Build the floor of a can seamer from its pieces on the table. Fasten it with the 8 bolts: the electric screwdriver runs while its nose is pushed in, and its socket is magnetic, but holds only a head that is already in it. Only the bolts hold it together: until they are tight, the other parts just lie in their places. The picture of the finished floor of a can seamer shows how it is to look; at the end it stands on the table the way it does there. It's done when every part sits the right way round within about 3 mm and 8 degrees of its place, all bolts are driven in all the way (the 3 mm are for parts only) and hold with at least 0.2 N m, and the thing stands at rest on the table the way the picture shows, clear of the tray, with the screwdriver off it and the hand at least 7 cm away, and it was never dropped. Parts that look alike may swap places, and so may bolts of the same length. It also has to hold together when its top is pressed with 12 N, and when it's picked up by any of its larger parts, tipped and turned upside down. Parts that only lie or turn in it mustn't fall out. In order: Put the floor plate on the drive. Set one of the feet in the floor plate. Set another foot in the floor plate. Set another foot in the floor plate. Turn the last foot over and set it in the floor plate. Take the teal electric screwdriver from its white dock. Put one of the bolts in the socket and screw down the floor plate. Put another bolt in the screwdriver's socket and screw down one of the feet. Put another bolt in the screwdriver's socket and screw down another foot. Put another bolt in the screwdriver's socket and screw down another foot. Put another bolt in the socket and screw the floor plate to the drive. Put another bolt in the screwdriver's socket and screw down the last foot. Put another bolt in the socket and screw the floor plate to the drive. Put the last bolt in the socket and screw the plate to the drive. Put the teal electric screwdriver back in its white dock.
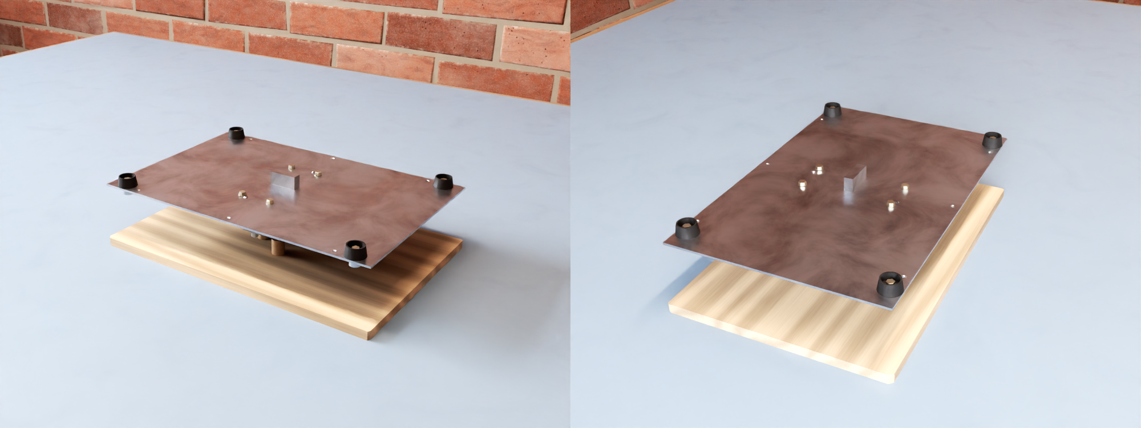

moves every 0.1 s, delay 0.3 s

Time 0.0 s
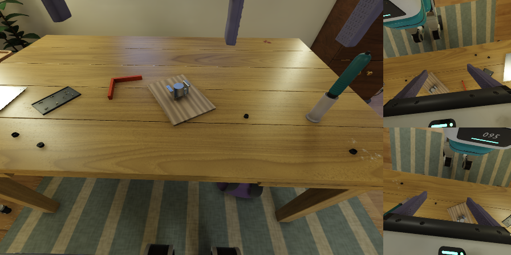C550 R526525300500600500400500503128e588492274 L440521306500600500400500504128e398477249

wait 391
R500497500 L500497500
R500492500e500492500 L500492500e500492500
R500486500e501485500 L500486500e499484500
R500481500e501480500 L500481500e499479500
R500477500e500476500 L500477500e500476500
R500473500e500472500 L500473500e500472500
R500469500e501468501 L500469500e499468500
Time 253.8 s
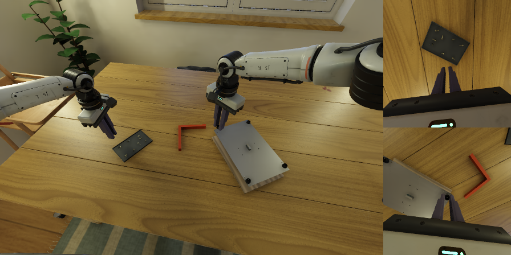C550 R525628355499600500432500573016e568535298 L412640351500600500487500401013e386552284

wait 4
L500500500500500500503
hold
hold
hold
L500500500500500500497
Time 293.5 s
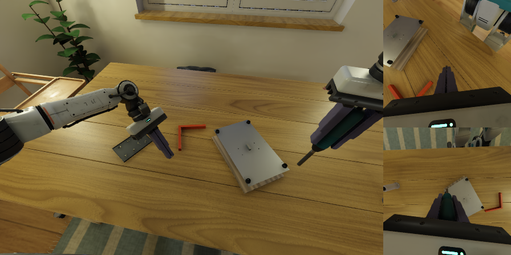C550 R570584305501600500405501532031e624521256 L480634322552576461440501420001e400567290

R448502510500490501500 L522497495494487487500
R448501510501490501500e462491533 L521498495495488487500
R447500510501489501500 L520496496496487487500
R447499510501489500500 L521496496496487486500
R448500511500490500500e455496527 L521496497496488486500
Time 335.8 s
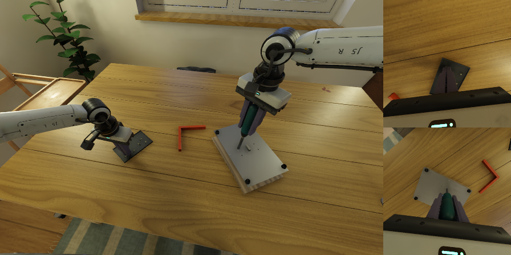C550 R543608334499600499438500579031e598523285 L428653337502600507403500524001e382556280

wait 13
R501501500
hold
R502501500
hold
R501501501
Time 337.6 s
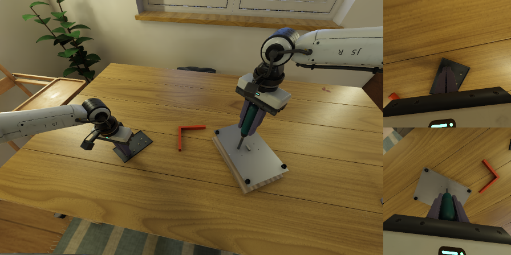C550 R543608334499600500438500579031e598523286 L428653338502600507403500524001e382556280

R500501502
R499501502
hold
R498502501
R498502500
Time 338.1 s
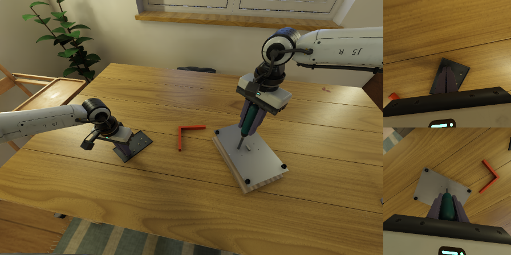C550 R543608334499600499438500579031e598524285 L428653338502600507403500524001e382556280

R499502499
hold
R500502499
R501502499
R501501500
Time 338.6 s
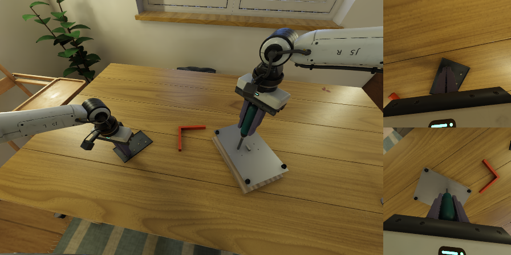C550 R543608334500600500438500579031e598523286 L428653338502600507403500524001e382556280

R500501501
hold
R500502501
hold
hold
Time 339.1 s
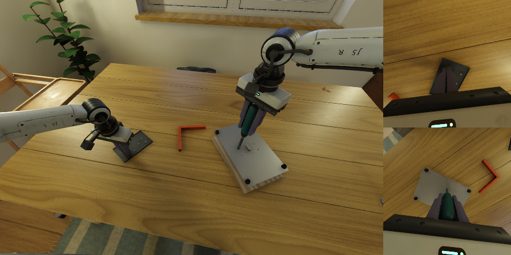C550 R543608334499600500438500579031e598523285 L428653338502600507403500524001e382556280

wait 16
R500502501 L500501499
R500503501 L500493499
R500504502 L501482499
L504473500500498500500
R499503501 L509471498499494500500
R499503499 L516476496499489500500
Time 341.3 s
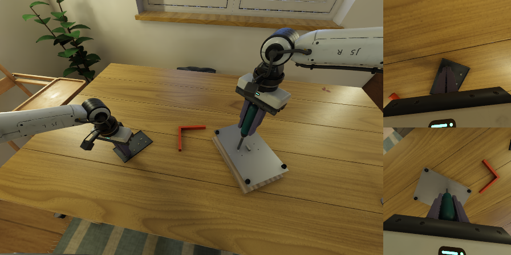C550 R543608334499600499438500579031e598524286 L428652337501600507403500524001e382556279

L523483496500486500500
R501502499 L526492495499484500500
R502502500 L527497493498482500500
R502502501 L527500491496482500500
R501502502 L526500491494483499500
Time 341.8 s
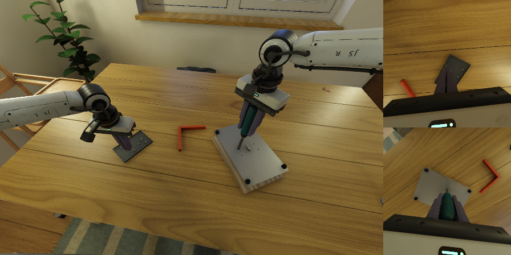C550 R543609334500600499438501579031e598524286 L435639336500600507400500510001e382551281

R500502503 L524500491491484498500
R499502502 L523499492490484497500
R498502501 L523499492489485496500
R498502499 L522500492489486495500
R499502500e501497498 L522500493489486495500
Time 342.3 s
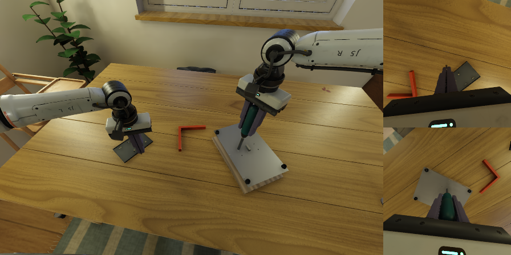C550 R543609334499600499438500579031e598524286 L449638331500600498403500477001e391553288

R501503500 L522499493489487494500e512505506
R501504500 L521499492488487493500
R500505500 L520499492489487492500
R500506500 L520499493489488492500
R500506500 L521498494489488491500
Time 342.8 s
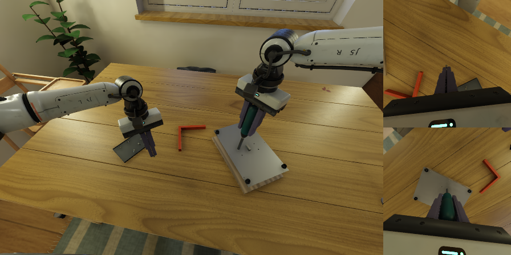C550 R543609334499600499438500579031e598523286 L462637326514596477414500450001e399558292

R501506500 L521498494490487490500
R501506500 L521498494490487490500
L521498495490488490500
R502506500 L522498496491487490500
L522497496492487489500
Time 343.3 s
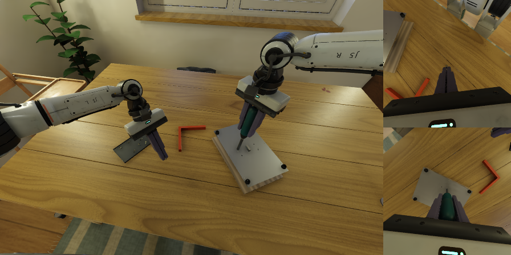C550 R543610334499600500437499578031e598524286 L473636322536586464428501430001e401564291

L521497497492487488500
R501507499 L520498497493488488500
L520498497493488488500
R502509499 L521497497494487487500
L521496497494487487500
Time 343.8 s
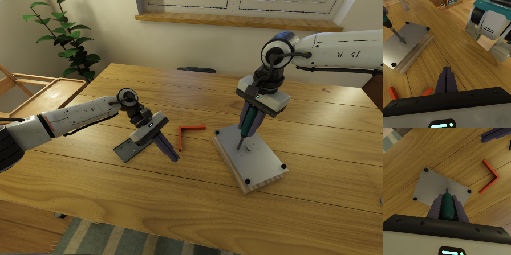C550 R543610334499600500438499579031e598524286 L484635320559571462445501416001e399570288

L520496498495487487500
L520496498496488487500
R501510499 L520497499496488487500e493517484
L519497499497488487500
R502510500 L515498499498490489500
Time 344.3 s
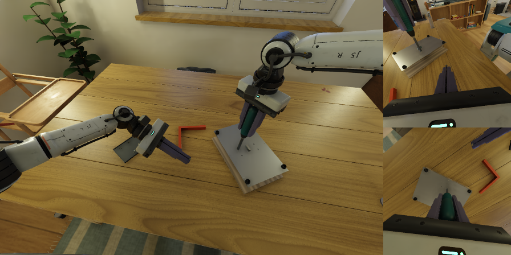C550 R543610334499600500438499579031e598524286 L496633317581551472467501406001e396579281

L511499500498493492500
R502511499 L506500501499496495500
hold
hold
hold
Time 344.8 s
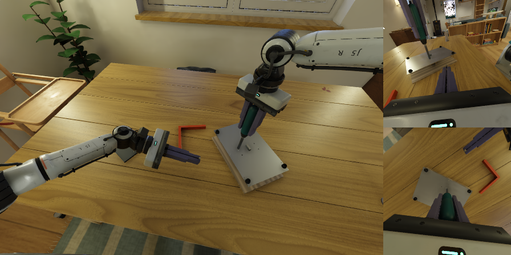C550 R543609334499600500438499579031e598523286 L505631317594531487486501401001e394586273

R502512499
hold
L501501501
hold
R502513499
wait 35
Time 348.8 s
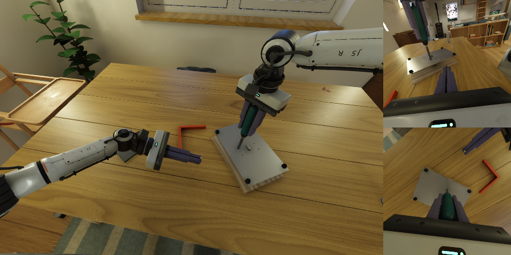C550 R543609334499600500438499579031e598523286 L505631317595529488487501401001e394587272

hold
hold
hold
hold
hold
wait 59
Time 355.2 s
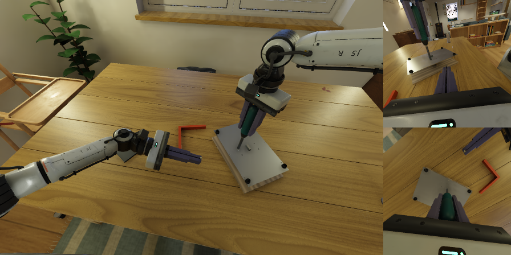C550 R543609334499600500438499579031e598523286 L505631317595529488487501401001e394587272

hold
hold
hold
hold
hold
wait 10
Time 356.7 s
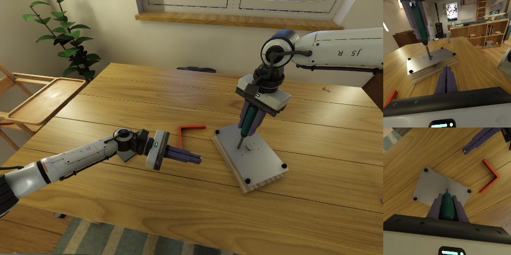C550 R543609334499600500438499579031e598523286 L505631317595529488487501401001e394587272

hold
hold
hold
hold
hold
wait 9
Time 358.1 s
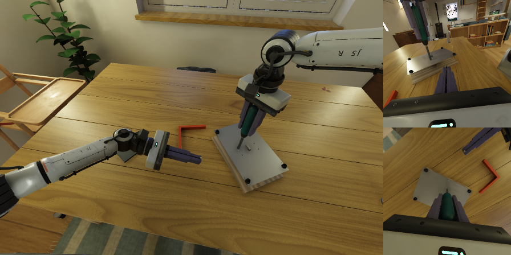C550 R543609334499600500438499579031e598523286 L505631317595529488487501401001e394587272

hold
hold
hold
hold
hold
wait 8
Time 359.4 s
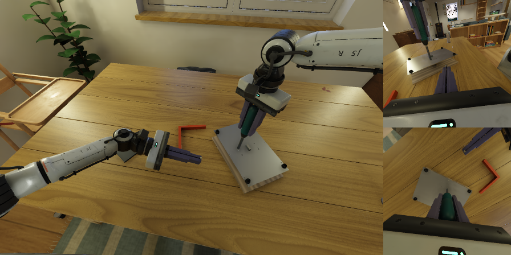C550 R543609334499600500438499579031e598523286 L505631317595529488487501401001e394587272

hold
hold
hold
hold
hold
hold
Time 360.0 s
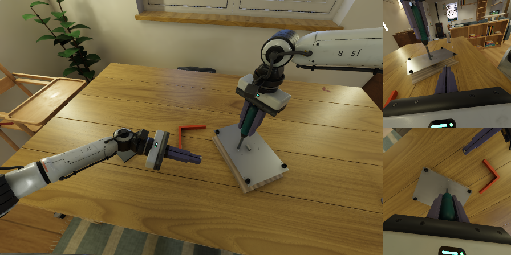C550 R543609334499600500438499579031e598523286 L505631317595529488487501401001e394587272

hold
hold
hold
hold
hold
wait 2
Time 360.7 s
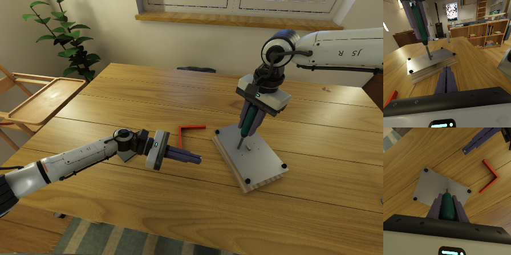C550 R543609334499600500438499579031e598523286 L505631317595529488487501401001e394587272

hold
hold
hold
hold
hold
hold
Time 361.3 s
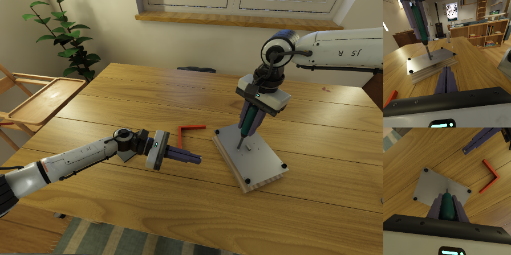C550 R543609334499600500438499579031e598523286 L505631317595529488487501401001e394587272

hold
hold
hold
hold
hold
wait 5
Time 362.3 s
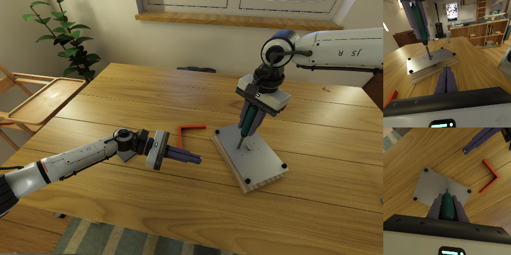C550 R543609334499600500438499579031e598523286 L505631317595529488487501401001e394587272

hold
hold
hold
hold
hold
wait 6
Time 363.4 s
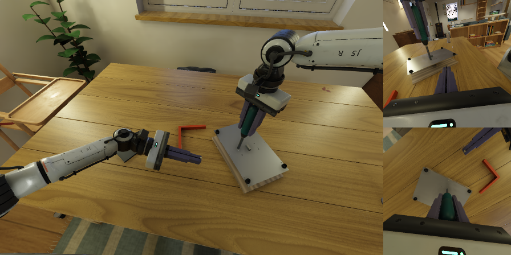C550 R543609334499600500438499579031e598523286 L505631317595529488487501401001e394587272

hold
hold
hold
hold
hold
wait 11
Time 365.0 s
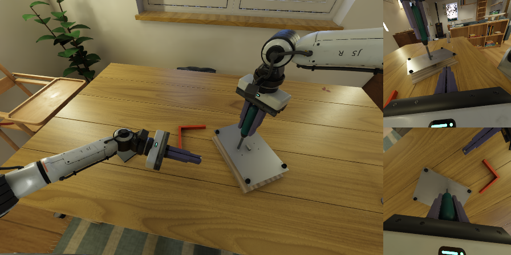C550 R543609334499600500438499579031e598523286 L505631317595529488487501401001e394587272

hold
hold
hold
hold
hold
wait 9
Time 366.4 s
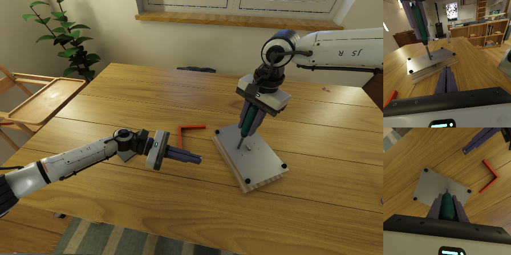C550 R543609334499600500438499579031e598523286 L505631317595529488487501401001e394587272

hold
hold
hold
hold
hold
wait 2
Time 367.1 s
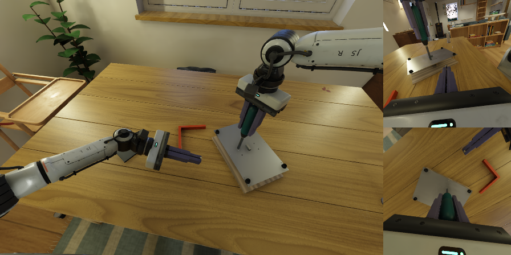C550 R543609334499600500438499579031e598523286 L505631317595529488487501401001e394587272

hold
hold
hold
hold
hold
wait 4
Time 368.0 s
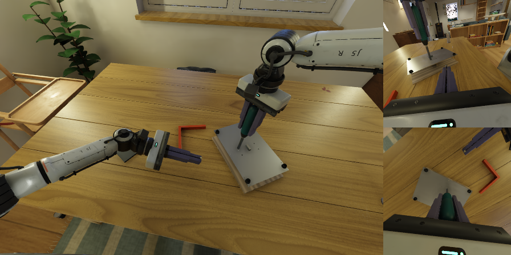C550 R543609334499600500438499579031e598523286 L505631317595529488487501401001e394587272

hold
hold
hold
hold
hold
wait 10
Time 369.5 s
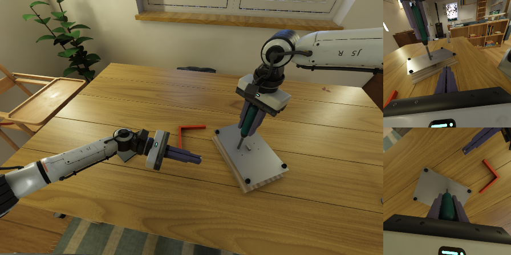C550 R543609334499600500438499579031e598523286 L505631317595529488487501401001e394587272

hold
hold
hold
hold
hold
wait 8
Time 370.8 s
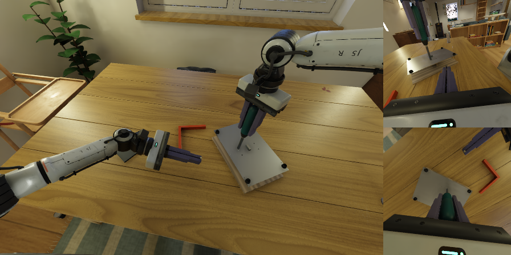C550 R543609334499600500438499579031e598523286 L505631317595529488487501401001e394587272

hold
hold
hold
hold
hold
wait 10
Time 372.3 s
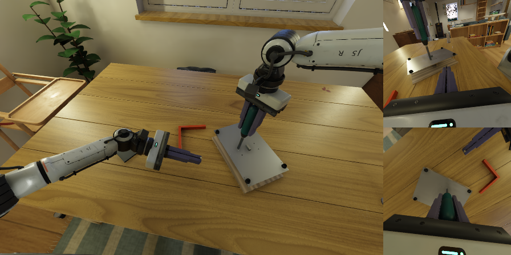C550 R543609334499600500438499579031e598523286 L505631317595529488487501401001e394587272

hold
hold
hold
hold
hold
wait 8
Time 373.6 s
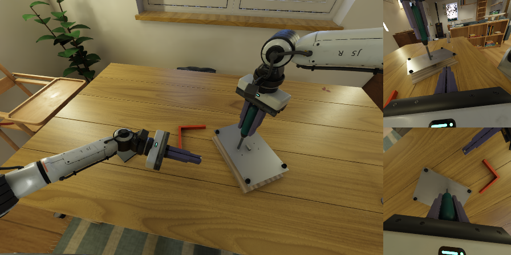C550 R543609334499600500438499579031e598523286 L505631317595529488487501401001e394587272

hold
hold
hold
hold
hold
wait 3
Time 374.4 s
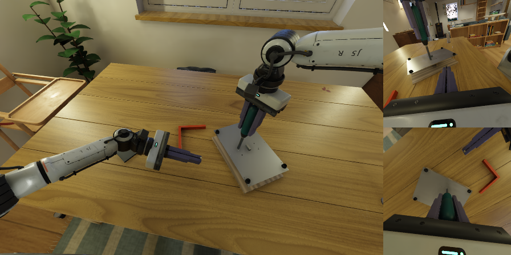C550 R543609334499600500438499579031e598523286 L505631317595529488487501401001e394587272

hold
hold
hold
hold
hold
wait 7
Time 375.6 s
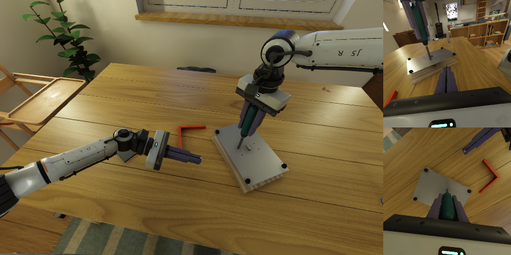C550 R543609334499600500438499579031e598523286 L505631317595529488487501401001e394587272

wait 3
R502511499
R501509499
R501507499
R500505500
R500503500
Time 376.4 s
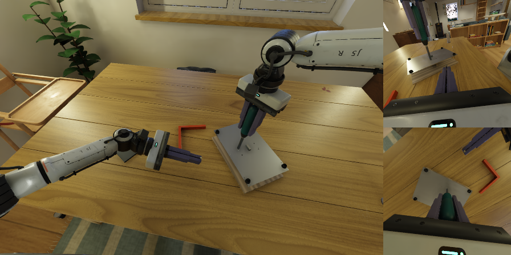C550 R543609334499600500438499579031e598523286 L505631317595529488487501401001e394587272

R500501500 L500500500
R500500500
R500500500
R500500500
R500500501
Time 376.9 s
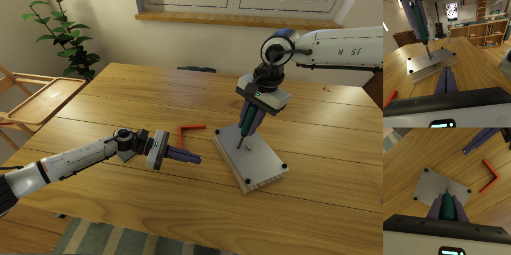C550 R543608334499600500438500579031e598523285 L505630316595529488487501401001e394587272

R500500501
hold
hold
hold
hold
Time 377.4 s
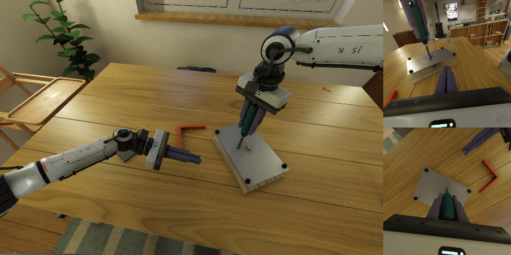C550 R543608334499600499438500579031e598523285 L505630316595529488487501401001e394587271

hold
hold
hold
hold
hold
hold
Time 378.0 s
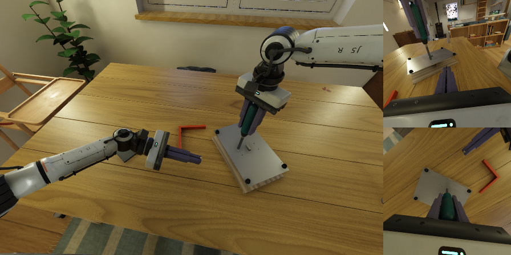C550 R543608334499600499438500579031e598523285 L505630316595529488487501401001e394587271

hold
hold
hold
hold
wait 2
R500501500
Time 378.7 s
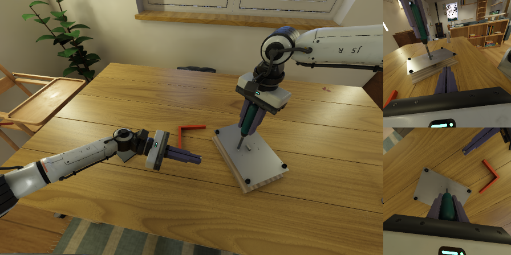C550 R543608334499600499438500579031e598523285 L505631316595529488487501401001e394587271

R500502500
R500504499
R501505499
R501506499
R501507499
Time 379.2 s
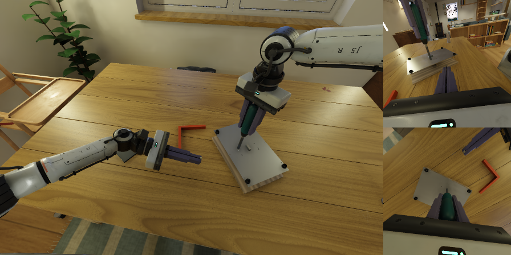C550 R543608334500600499438500579031e598523286 L505631316595529488487501401001e394587271

hold
hold
hold
R501506500
hold
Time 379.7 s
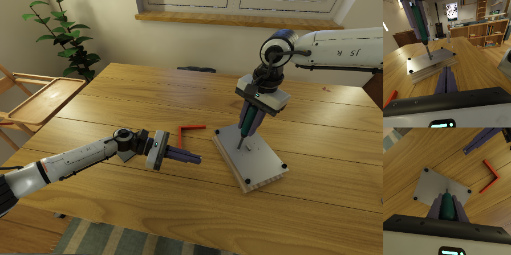C550 R543609334500600500438500578031e598523286 L505631316595529488487501401001e394587272

hold
hold
hold
hold
hold
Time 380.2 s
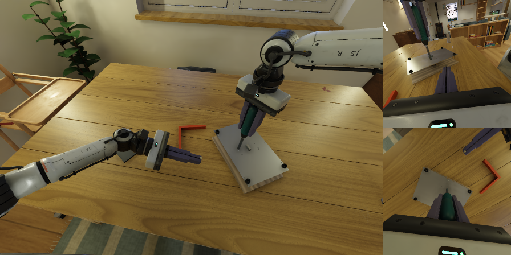C550 R543609334499600500438500579031e598523286 L505631316595529488487501401001e394587272

R501506500
R502506500
hold
hold
R501506500
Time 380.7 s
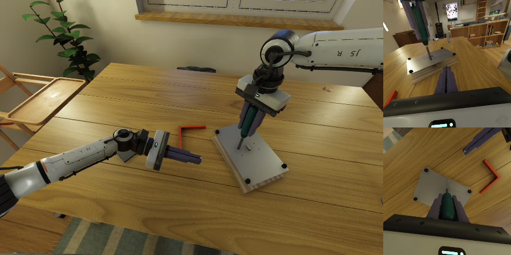C550 R543609334499600500438500579031e598523286 L505631316595529488487501401001e394587272

hold
hold
hold
R502506499
hold
